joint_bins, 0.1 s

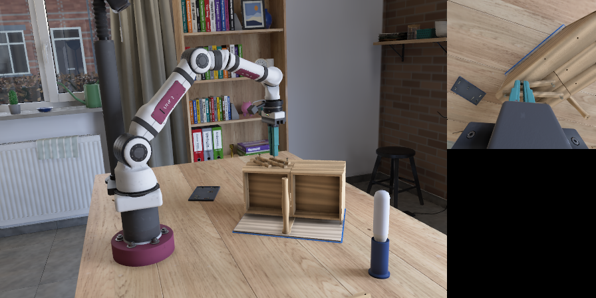R joints -19 38 72 -23 82 -16, 458 157 194, 0 0 -100, 19 -98 0, 6. Camera -18 -1036 523, 24 94 -23, 96 -26 -6

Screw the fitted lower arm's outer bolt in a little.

128 128 128 128 128 157 20
